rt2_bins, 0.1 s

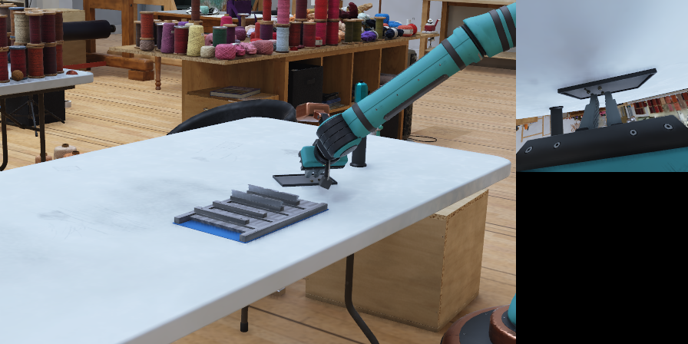R 656 119 29, 60 -52 -60, 65 76 -1, 13. Base. Camera -409 1958 572, 54 -80 -25, -83 -56 2

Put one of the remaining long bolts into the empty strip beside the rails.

0 127 129 127 128 128 128 226 128 128 128
